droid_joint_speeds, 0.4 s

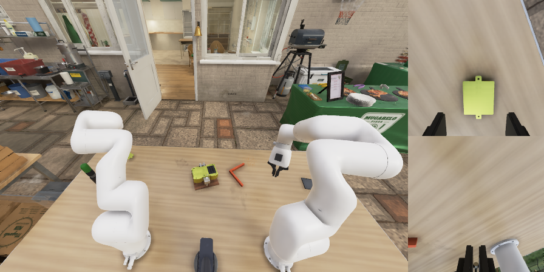R joints 13 12 -26 120 6 82 23, 402 -393 131, -52 14 -84, -58 -78 22, 6. L joints -2 38 -34 93 24 56 19, 580 623 92, -1 0 -100, 89 -45 -1, 66. Camera -76 4 816, 75 4 -66, 5 -100 0

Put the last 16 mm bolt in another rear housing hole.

[-0.01, 0.13, 0.28, -0.21, 0.17, 0.34, -1.04, 0.94, 0.00, 0.00, 0.00, 0.00, 0.00, 0.00, 0.00, 0.26]
